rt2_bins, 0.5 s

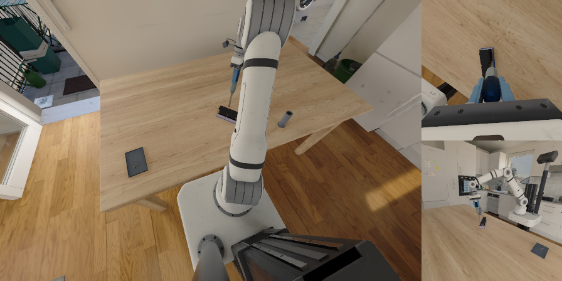R 572 -231 986, -15 16 -98, 64 -73 -22, 29. Base. Camera -13 127 1483, 48 -18 -86, -35 -94 0

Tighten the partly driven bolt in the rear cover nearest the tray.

0 111 164 143 106 109 130 254 128 128 128
